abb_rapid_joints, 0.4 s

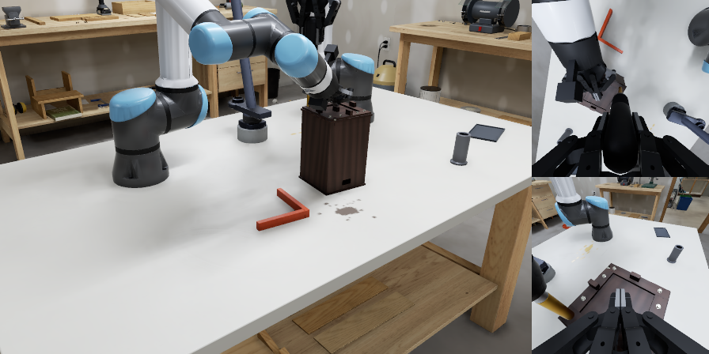R joints 7 2 117 95 36 -120, 407 -42 229, -35 78 -53, 91 41 0, 0. L joints 46 8 76 85 90 -24, 346 -71 382, 0 0 -100, -94 -34 0, 33. Camera 1212 -871 544, -72 55 -42, 61 79 0
T_ROB_R: MoveAbsJ [7.4,2.4,116.8,94.6,35.6,-119.5], vmax, fine, tool0;
T_ROB_R: g_MoveTo 0.0;
T_ROB_L: MoveAbsJ [46.1,8.1,76.4,84.9,89.9,-23.9], vmax, fine, tool0;
T_ROB_L: g_MoveTo 32.7;

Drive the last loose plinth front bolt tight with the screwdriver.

T_ROB_R: MoveAbsJ [7.6,2.5,117.1,95.1,35.8,-119.2], vmax, fine, tool0;
T_ROB_L: MoveAbsJ [46.1,8.2,76.8,85.4,89.9,-23.9], vmax, fine, tool0;
T_ROB_L: g_MoveTo 22.9;
